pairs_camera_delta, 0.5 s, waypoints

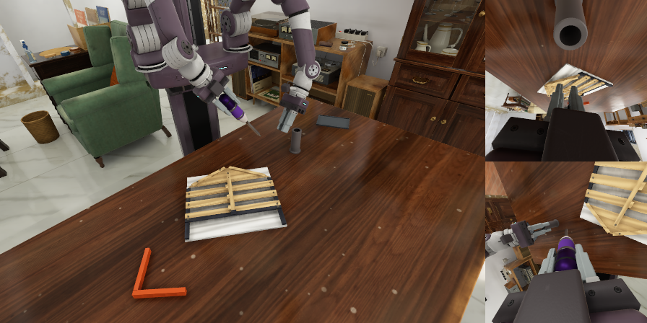R -36 -175 816, 59 48 65, -63 77 0, 35. L 153 -126 969, -37 90 22, 54 40 -74, 14. Base. Camera 1423, -5 -78 -63

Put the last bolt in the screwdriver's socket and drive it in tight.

R: position x=-11 y=+43 z=+3 rotation rx=-10.1 ry=-10.4 rz=+11.1 grip=-35 | L: position x=+107 y=-39 z=+31 rotation rx=+13.2 ry=+10.8 rz=-16.5 | base forward=+0 left=+0 turn_left=+0.0
